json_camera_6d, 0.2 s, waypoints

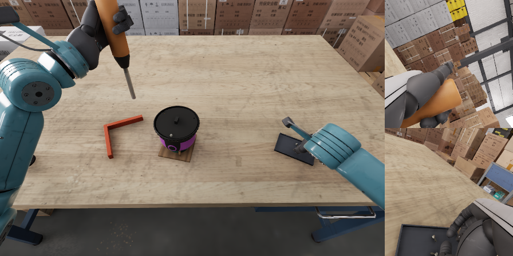R 334 58 572, -8 40 91, 88 -41 26, 2, tips 17 35 107, 18 60 108, 6 43 74. L -98 -215 343, 93 -35 -12, 15 65 -74, 0, tips 65 -96 78, 20 -28 80, 5 -27 68. Base. Head 0 50. Camera 502, 0 -64 -77
{"right": {"position": [0.334, 0.058, 0.572], "rotation": [-0.474, -0.821, 0.318, 0.876, -0.406, 0.258], "gripper": 0.002, "thumb": [0.017, 0.035, 0.107], "index": [0.018, 0.060, 0.108], "middle": [0.006, 0.043, 0.074]}, "left": {"position": [-0.098, -0.215, 0.343], "rotation": [-0.337, -0.672, -0.659, 0.149, 0.653, -0.742], "gripper": 0.000, "thumb": [0.065, -0.096, 0.078], "index": [0.020, -0.028, 0.080], "middle": [0.005, -0.027, 0.068]}, "base": [0.000, 0.000, 0.000], "head": [0.001, 0.871]}

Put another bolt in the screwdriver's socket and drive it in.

{"right": {"position": [0.336, 0.064, 0.578], "rotation": [-0.467, -0.824, 0.320, 0.881, -0.403, 0.249], "gripper": 0.001, "thumb": [0.017, 0.035, 0.107], "index": [0.018, 0.061, 0.108], "middle": [0.006, 0.043, 0.075]}, "left": {"position": [-0.097, -0.215, 0.343], "rotation": [-0.332, -0.674, -0.660, 0.150, 0.653, -0.742], "gripper": 0.000, "thumb": [0.065, -0.096, 0.079], "index": [0.021, -0.029, 0.069], "middle": [0.005, -0.031, 0.060]}, "base": [0.000, 0.000, 0.000], "head": [0.001, 0.872]}
